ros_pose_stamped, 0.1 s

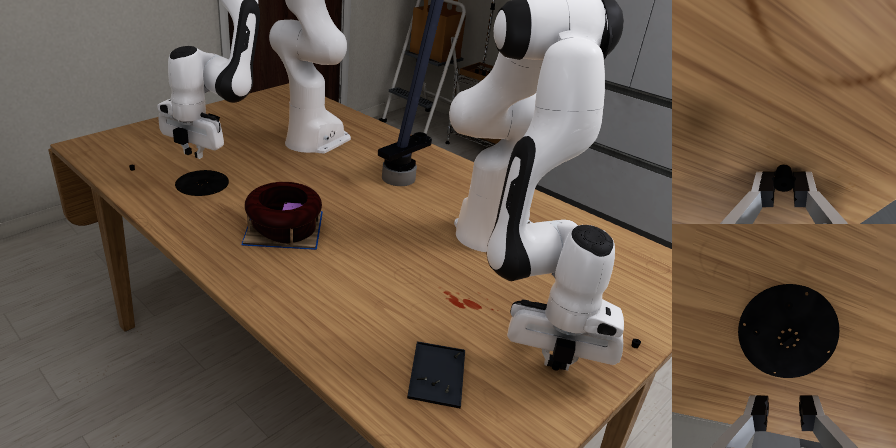R 487 -335 104, 1 -1 -100, -32 95 -1, 26. L 329 735 19, 0 1 -100, -50 87 1, 15. Camera 1236 1090 859, -57 -63 -53, -75 66 3
right_pose: {position: {x: 0.4865, y: -0.3354, z: 0.1040}, orientation: {x: -0.160, y: 0.987, z: -0.004, w: 0.002}}
right_gripper: {position: 0.0255}
left_pose: {position: {x: 0.3293, y: 0.7348, z: 0.0190}, orientation: {x: -0.259, y: 0.966, z: 0.003, w: 0.000}}
left_gripper: {position: 0.0151}

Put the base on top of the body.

right_pose: {position: {x: 0.4874, y: -0.3295, z: 0.1010}, orientation: {x: -0.160, y: 0.987, z: -0.003, w: 0.004}}
left_pose: {position: {x: 0.3293, y: 0.7349, z: 0.0190}, orientation: {x: -0.259, y: 0.966, z: 0.002, w: 0.000}}
left_gripper: {position: 0.0104}
